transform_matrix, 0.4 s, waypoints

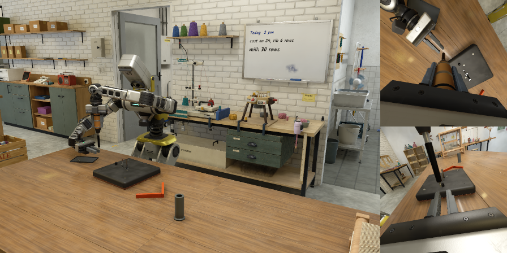R 461 -15 100, 1 99 -14, 100 0 0, 14. L 457 7 259, 0 0 -100, -55 83 0, 35. Base. Camera 1606 1366 666, -82 -52 -24, -54 84 0
right matrix: -0.004 1.000 0.005 0.461 0.140 -0.004 0.990 -0.015 0.990 0.005 -0.140 0.100; gripper: 0.014
left matrix: -0.833 -0.554 0.004 0.457 -0.554 0.833 -0.003 0.007 -0.002 -0.005 -1.000 0.259; gripper: 0.035
base: 0.000 0.000 0.000

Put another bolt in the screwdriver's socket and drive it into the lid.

right matrix: -0.288 0.931 -0.225 0.457 0.145 0.275 0.950 -0.063 0.947 0.241 -0.214 0.100
left matrix: -0.832 -0.555 0.004 0.419 -0.555 0.832 -0.005 0.153 0.000 -0.006 -1.000 0.247; gripper: 0.025
